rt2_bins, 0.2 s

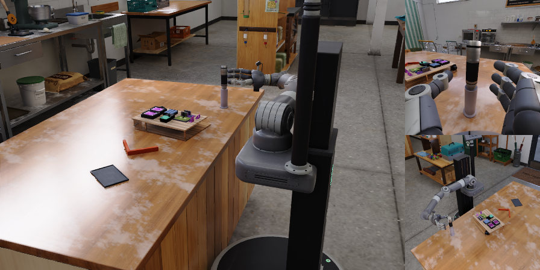R 425 -657 158, 93 35 3, 36 -93 0, 88, tips 0 -57 176, 30 55 178, 0 54 178, -30 54 178. Base. Camera -206 1396 751, 34 -86 -39, -93 -36 -2

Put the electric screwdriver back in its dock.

0 99 118 127 128 128 128 75 128 120 128 128 136 128 128 136 128 128 136 128 128 128 128
